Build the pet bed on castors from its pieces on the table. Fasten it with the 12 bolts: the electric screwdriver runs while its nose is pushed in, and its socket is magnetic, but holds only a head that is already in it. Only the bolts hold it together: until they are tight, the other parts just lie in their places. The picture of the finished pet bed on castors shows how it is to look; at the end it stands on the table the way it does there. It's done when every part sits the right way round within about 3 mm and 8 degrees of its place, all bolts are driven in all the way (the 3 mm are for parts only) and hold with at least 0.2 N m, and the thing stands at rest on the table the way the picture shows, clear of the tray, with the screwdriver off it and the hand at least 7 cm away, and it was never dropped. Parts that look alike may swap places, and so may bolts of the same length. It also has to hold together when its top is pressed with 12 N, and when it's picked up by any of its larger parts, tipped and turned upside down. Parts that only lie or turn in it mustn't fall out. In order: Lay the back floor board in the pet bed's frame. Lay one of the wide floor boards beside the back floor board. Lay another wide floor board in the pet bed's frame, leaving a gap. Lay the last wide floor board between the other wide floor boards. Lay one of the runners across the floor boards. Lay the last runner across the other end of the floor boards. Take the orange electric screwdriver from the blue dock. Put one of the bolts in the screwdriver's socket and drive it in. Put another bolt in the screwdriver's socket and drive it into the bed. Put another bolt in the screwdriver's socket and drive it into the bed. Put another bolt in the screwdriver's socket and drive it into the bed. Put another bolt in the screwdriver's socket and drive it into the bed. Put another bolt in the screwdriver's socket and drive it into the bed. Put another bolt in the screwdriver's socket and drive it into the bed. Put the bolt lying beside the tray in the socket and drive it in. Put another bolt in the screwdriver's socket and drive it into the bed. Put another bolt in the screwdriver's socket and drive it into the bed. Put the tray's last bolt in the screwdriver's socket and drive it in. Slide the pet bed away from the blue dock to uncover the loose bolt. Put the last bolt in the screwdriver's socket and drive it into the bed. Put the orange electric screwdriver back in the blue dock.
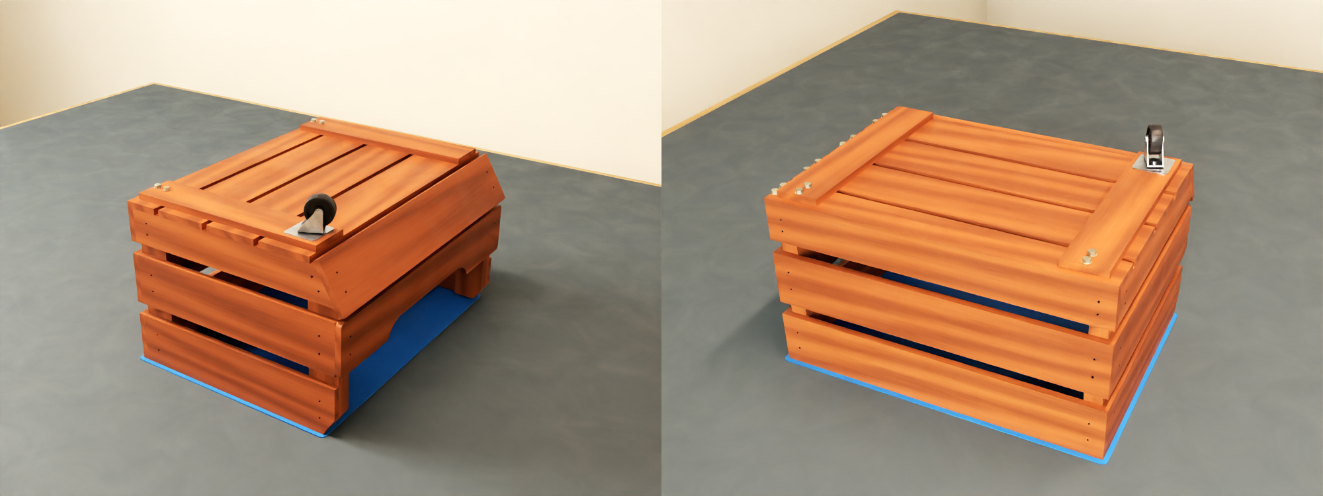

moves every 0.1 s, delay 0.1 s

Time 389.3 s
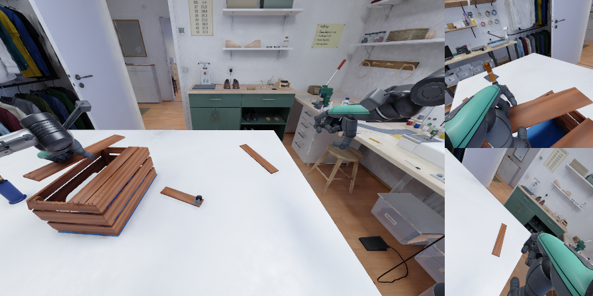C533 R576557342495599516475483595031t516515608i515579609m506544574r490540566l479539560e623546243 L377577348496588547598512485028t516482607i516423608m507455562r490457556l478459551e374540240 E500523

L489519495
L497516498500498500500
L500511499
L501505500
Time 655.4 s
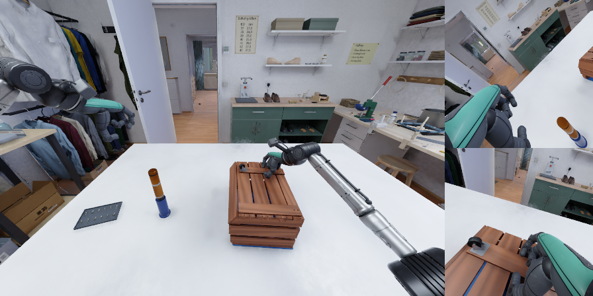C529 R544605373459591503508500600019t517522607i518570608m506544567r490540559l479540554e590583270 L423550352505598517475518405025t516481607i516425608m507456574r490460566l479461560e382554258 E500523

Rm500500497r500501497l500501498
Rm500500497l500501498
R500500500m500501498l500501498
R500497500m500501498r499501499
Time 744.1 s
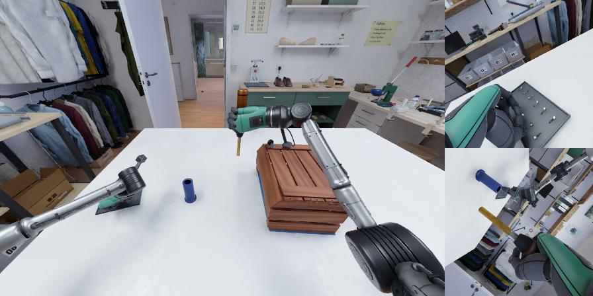C533 R507554371450515585416515448000t535563603i520537568m505535569r491532565l478530562e575581275 L405622338493597524600507502000t518461606i519448608m506455564r490458558l478459552e388568256 E500523

L532479518508504480500
L537480520509504477500
L538480520510504476500e500498502
L538480521510504476500
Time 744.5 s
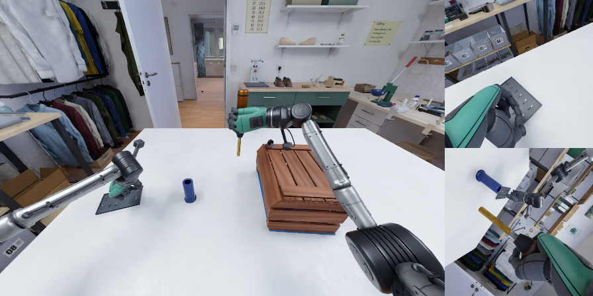C533 R507554371450515585416515448000t535563603i520537568m505535569r491532565l478530562e575581275 L420613346522591535597478496000t518461606i519448608m506455564r490458558l478459552e388567257 E500523

L537479521510505477500
L538480521510505477500
Ri501509486 L538481521510505476500
L538483521510504476500t501496498
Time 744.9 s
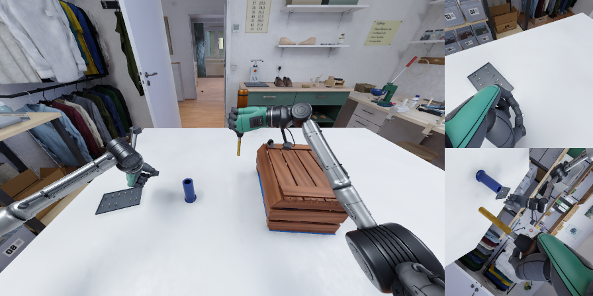C533 R507554371450515585416515448000t535563603i520537568m505535569r491532565l478530562e575581275 L437604356552573544584449484000t518461606i519448608m506455564r490458558l478459552e390569258 E500523

L537482521510504477500
L537481521510504477500e509508505
L534479520510504477500
L528473517511503477500
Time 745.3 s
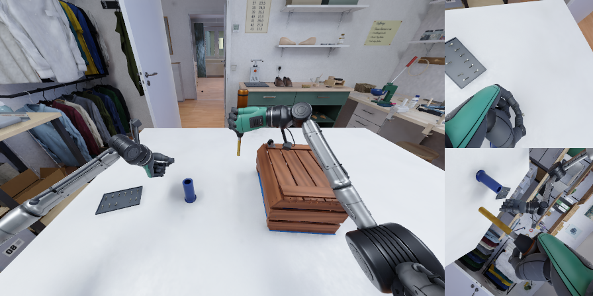C533 R507554371450515585416515448000t535563603i520537568m505535569r491532565l478530562e575581275 L453596365575545548562427471000t518461606i519448608m506455564r490458558l478459552e394573261 E500523

L522467513511502478500
Ri500509486 L516460510512500479500
L513457509512500479500
L511455509512500479500
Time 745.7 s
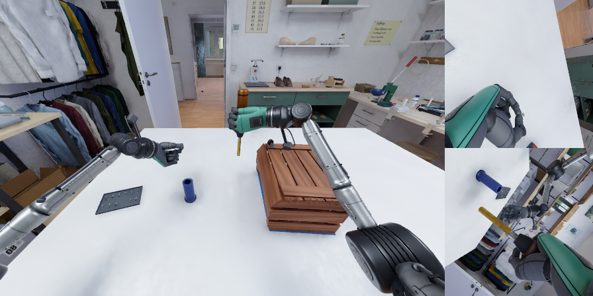C533 R507554371450515585416515448000t535563603i520537568m505535569r491532565l478530562e575581275 L463580370585512551537417458000t518461606i519448608m506455564r490458558l478459552e397576261 E500523

Rl499511486 L511455509512500479500e506506501
L512455509513499479500
L512455510513499479500
L512456509512500480500
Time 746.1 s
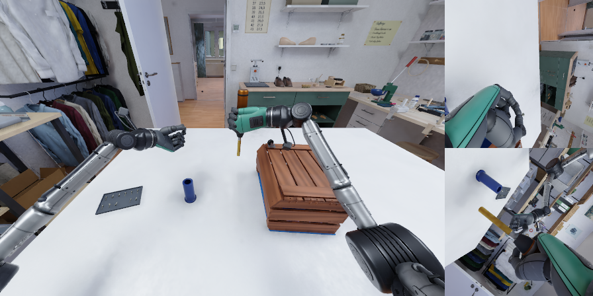C533 R507554371450515585416515448000t535563603i520537568m505535569r491532565l478530562e575581275 L467560375583477550512419443000t518461606i519448608m506455564r490458558l478459552e401579263 E500523

L512456509512500480500
L510458508513498480500
L508463507514495482500
R500499499 L503470505515492484500
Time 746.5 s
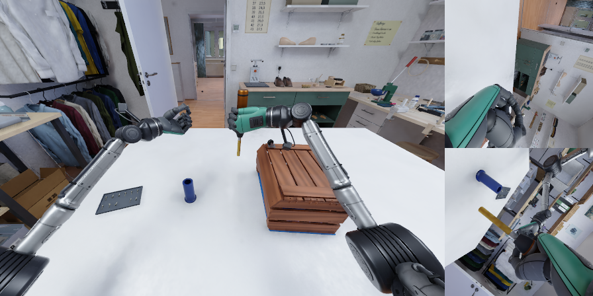C533 R507554371450515585416515448000t535563603i520537568m505535569r491532565l478530562e575581275 L471541378572446545491430430000t518461606i519448608m506455564r490458558l478459552e410583266 E500523

L499477504515490485500
L498484503515488487500
Rr499511487 L501491502515487491500
L508506499512488498500
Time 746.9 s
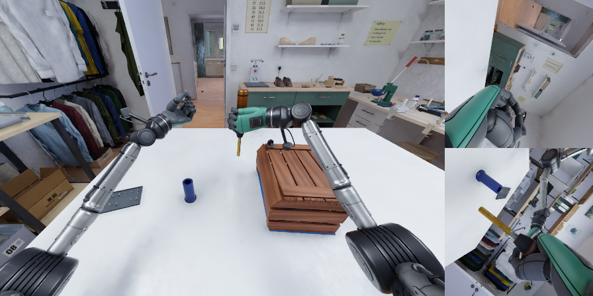C533 R507554371450515585416515448000t535563603i520537568m505535569r491532565l478530562e575581275 L471531380553425540491449415000t518461606i519448608m506455564r490458558l478459552e421590267 E500523

L514519496509488504500
Ri499509486 L521532494506488510500i500503499
L524538493504489514500
L526541493503489515500
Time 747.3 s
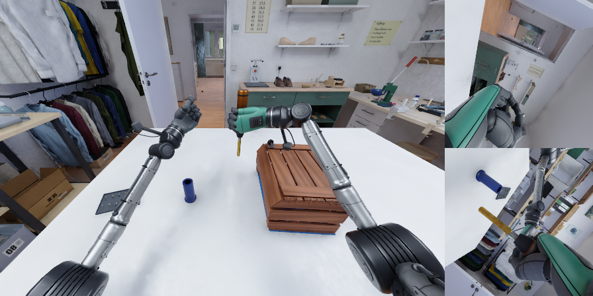C533 R507554371450515585416515448000t535563603i520537568m505535569r491532565l478530562e575581275 L477540379553425539510460409000t518461606i519448608m506455564r490458558l478459552e434598261 E500523

L526540492503490515500
L526539489503492516500
L525537486502494517500
L525536483502495518500
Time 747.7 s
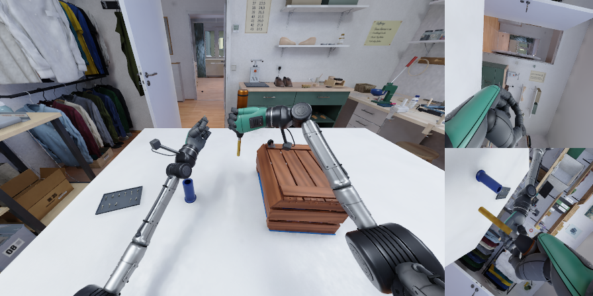C533 R507554371450515585416515448000t535563603i520537568m505535569r491532565l478530562e575581275 L488558375564436544530468410000t518461606i519448608m506455564r490458558l478459552e443604254 E500523

Ri500509486 L526536482502497518500
L527536482502498518500
L527535482502497519500
L527534482502497519500
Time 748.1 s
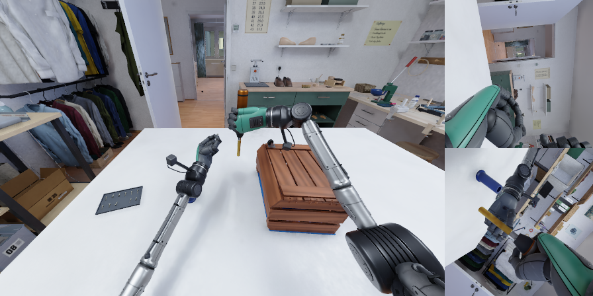C533 R507554371450515585416515448000t535563603i520537568m505535569r491532565l478530562e575581275 L500574368576454546541480411000t518461606i519448608m506455564r490458558l478459552e447608246 E500523

L527534482501497518500
L526533483501498517500
L523528484501498516500
L517515488502498512500
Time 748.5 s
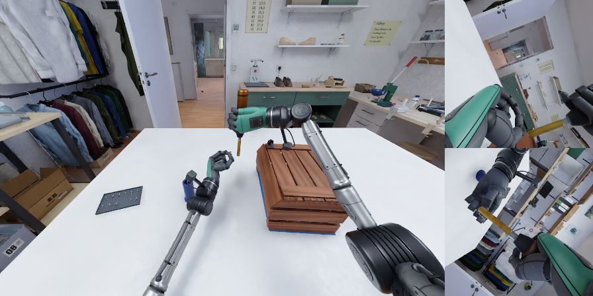C533 R507554371450515585416515448000t535563603i520537568m505535569r491532565l478530562e575581275 L511589361584474548548494413000t518461606i519448608m506455564r490458558l478459552e453610238 E500523

L511503493501499507500
Rr498510487 L505494497
L502491498500500501500
Ri501509486 L500493499
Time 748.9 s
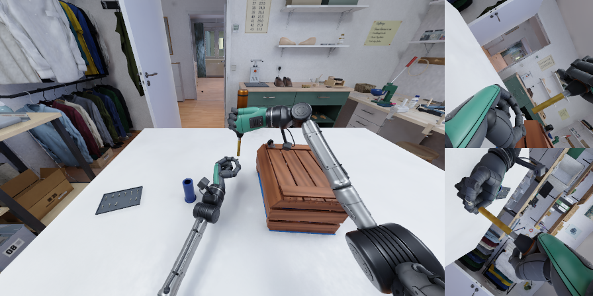C533 R507554371450515585416515448000t535563603i520537568m505535569r491532565l478530562e575581275 L515590358585481549550499413000t518461606i519448608m506455564r490458558l478459552e457610236 E500523

L500495499
hold
Rm499511491
hold
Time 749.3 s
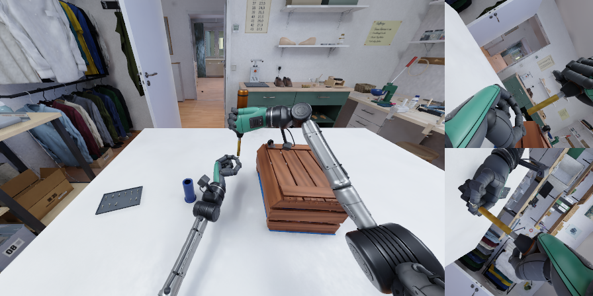C533 R507554371450515585416515448000t535563603i520537568m505535569r491532565l478530562e575581275 L515589358585481549550499414000t518461606i519448608m506455564r490458558l478459552e457610236 E500523

Li501503498
hold
hold
hold
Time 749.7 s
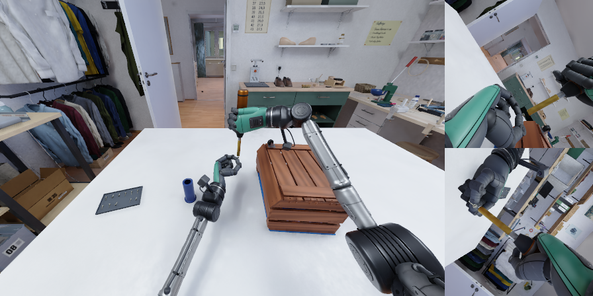C533 R507554371450515585416515448000t535563603i520537568m505535569r491532565l478530562e575581275 L515589358585481549550499414000t518461606i520448608m506455564r490458558l478459552e457610236 E500523

hold
hold
Ri500509487l498511486
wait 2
Rm499511490
hold
Rl499511485
hold
Lt500496497
hold
Rr499511487
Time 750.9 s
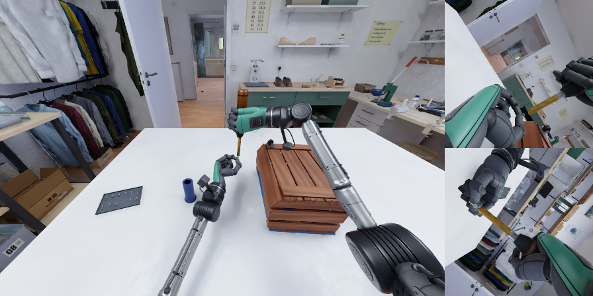C533 R507554371450515585416515448000t535563603i520537568m505535569r491532565l478530562e575581275 L515589358585481549550499414000t518461606i520448608m506455564r490458558l478459552e457610236 E500523

hold
hold
hold
Rm500511490l499511485
hold
Ri500509486
hold
hold
hold
hold
Rm499511490
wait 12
Rr498511487
hold
Rm498511491
hold
hold
hold
hold
hold
Rm500511490
hold
hold
hold
hold
hold
hold
Lt501496498
Rl500511485
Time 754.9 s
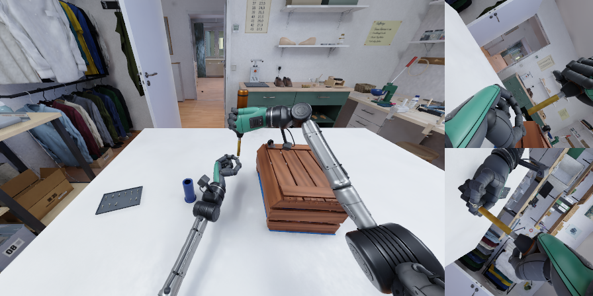C533 R507554371450515585416515448000t535563603i520537568m506535569r491532565l478530562e575581275 L515589358585481549550499414000t518461606i520448608m506455564r490458558l478459552e457610236 E500523

hold
hold
Rl499511485
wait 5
Ri499509487
hold
hold
Rl498511485
hold
Ri500509486
hold
Rr499511487
hold
hold
Rl499511485 Lt501496497
hold
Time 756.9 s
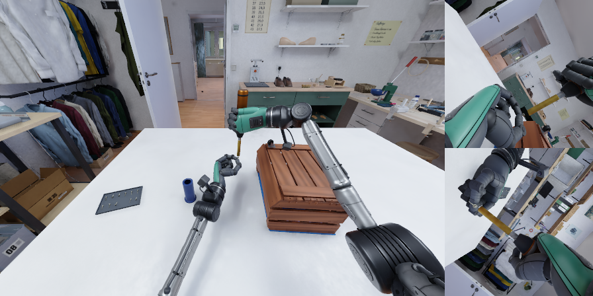C533 R507554371450515585416515448000t535563603i519537568m506535569r491532565l478530562e575581275 L515589358585481549550499414000t518461606i520448608m506455564r490458558l478459552e457610236 E500523

hold
Li500502499
Ri501509487
hold
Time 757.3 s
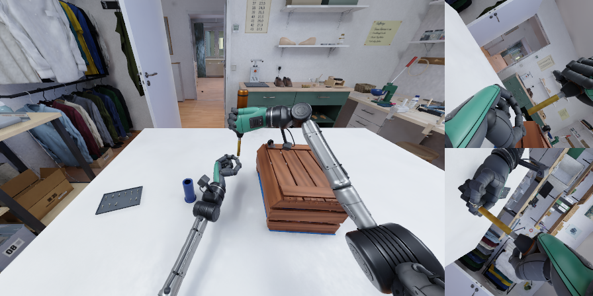C533 R507554371450515585416515448000t535563603i520537568m506535569r491532565l478530562e575581275 L515589358585481549550499414000t518461606i520448608m506455564r490458558l478459552e457610236 E500523

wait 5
Rm499511490
hold
Lt501496498
hold
